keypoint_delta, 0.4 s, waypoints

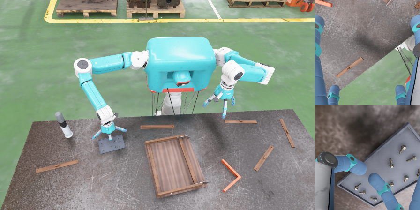R -241 1075 671, -1 100 -1, 31 0 -95, 9, tips 0 -11 111, 97 0 108, 0 11 111, -96 0 108. L 338 754 663, 0 100 0, -100 0 -10, 126, tips 0 73 123, 73 0 123, 0 -73 123, -73 0 123. Base. Camera 1105, 3 76 65, 100 -4 0

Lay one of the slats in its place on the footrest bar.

R499494500499500504502500495t500499500i499500501m500500500r500500500 L500500500
